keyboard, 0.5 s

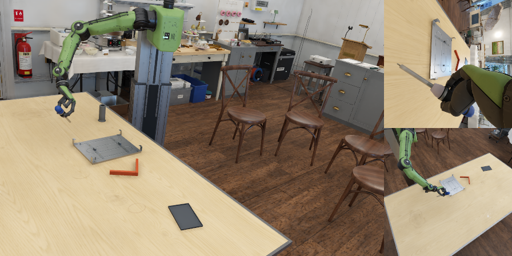R -574 748 1659, -24 73 -64, 97 13 -22, 25, tips 16 29 123, 23 69 125, 6 69 124, -10 43 56. Base. Camera 1657, 6 40 91, 99 -15 0

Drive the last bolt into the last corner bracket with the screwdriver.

> d20 r14 s8 k9 q13 j2 x15
